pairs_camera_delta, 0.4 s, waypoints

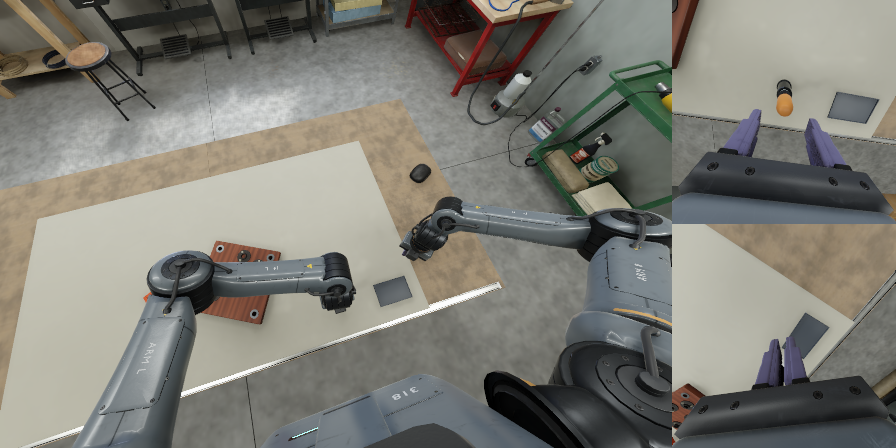R 260 106 811, -1 36 93, 84 50 -19, 9. L 2 246 745, 0 35 94, 96 -25 10, 62. Base. Camera 1024, 0 -36 -93

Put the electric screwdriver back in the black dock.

done
